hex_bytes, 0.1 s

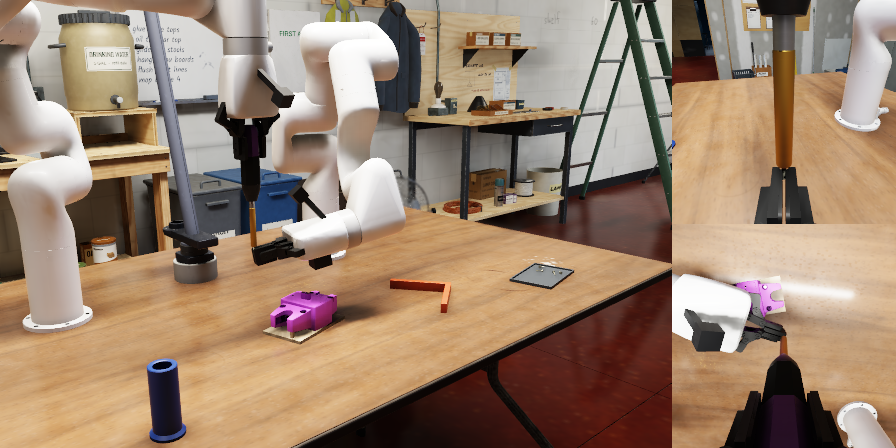R -152 126 1101, 0 100 0, -70 -1 -71, 32. L -132 327 1111, -90 16 -41, -41 0 91, 2. Camera 472, 0 24 97, 100 2 0

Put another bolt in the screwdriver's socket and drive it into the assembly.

800800800800800800FFF800800800800800800FFF
